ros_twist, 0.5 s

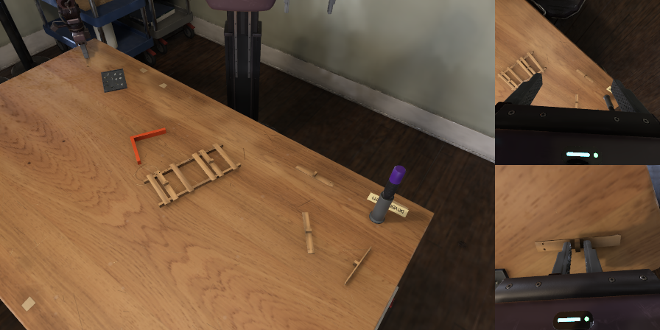R -81 -732 25, 0 0 -100, -91 -42 0, 20. L 395 202 488, 0 0 -100, 0 100 0, 110. Base. Camera 1413 61 964, -66 -2 -75, -3 100 1

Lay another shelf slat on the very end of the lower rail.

right_twist: {linear: {x: -0.001, y: 0.000, z: -0.013}, angular: {x: 0.00, y: 0.00, z: 0.00}}
right_gripper: {position: 0.020}
left_twist: {linear: {x: 0.000, y: 0.000, z: 0.000}, angular: {x: 0.00, y: 0.00, z: 0.00}}
left_gripper: {position: 0.110}
cmd_vel: {linear: {x: 0.000, y: 0.000}, angular: {z: 0.000}}
